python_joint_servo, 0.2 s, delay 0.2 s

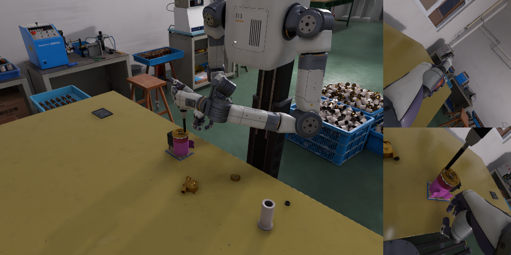R joints -19 17 -49 126 -40 -93 75, 275 -102 80, 0 0 -100, 87 -49 0, 5, tips 18 32 106, 18 62 108, 6 43 74, -10 40 67, -22 39 60. L joints 8 13 -40 106 96 -40 16, 363 -140 308, -49 -87 6, -87 49 -5, 0, tips 66 -95 80, 22 -49 82, 5 -46 81, -12 -41 77, -29 -45 76. Torso joints 810. Base. Camera 1015 654 712, -57 -65 -50, -74 67 -2
right.servo_j([-0.330, 0.295, -0.859, 2.197, -0.701, -1.622, 1.316])
right.gripper.move(0.005)
right.move_thumb(0.018, 0.032, 0.106)
right.move_index(0.018, 0.062, 0.108)
right.move_middle(0.006, 0.043, 0.074)
right.move_ring(-0.010, 0.040, 0.067)
right.move_little(-0.022, 0.039, 0.060)
left.servo_j([0.140, 0.224, -0.690, 1.847, 1.676, -0.705, 0.273])
left.gripper.move(0.000)
left.move_thumb(0.066, -0.095, 0.080)
left.move_index(0.022, -0.049, 0.082)
left.move_middle(0.005, -0.046, 0.081)
left.move_ring(-0.012, -0.041, 0.077)
left.move_little(-0.029, -0.045, 0.076)
torso.move(0.810)
base.move(0.000, 0.000, 0.000)

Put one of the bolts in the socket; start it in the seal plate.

right.servo_j([-0.331, 0.295, -0.860, 2.197, -0.703, -1.622, 1.317])
right.move_thumb(0.018, 0.032, 0.107)
right.move_little(-0.021, 0.039, 0.060)
left.servo_j([0.142, 0.218, -0.693, 1.844, 1.673, -0.703, 0.274])
left.move_thumb(0.064, -0.095, 0.080)
left.move_index(0.022, -0.049, 0.079)
left.move_middle(0.005, -0.046, 0.078)
left.move_ring(-0.012, -0.042, 0.074)
left.move_little(-0.029, -0.045, 0.075)
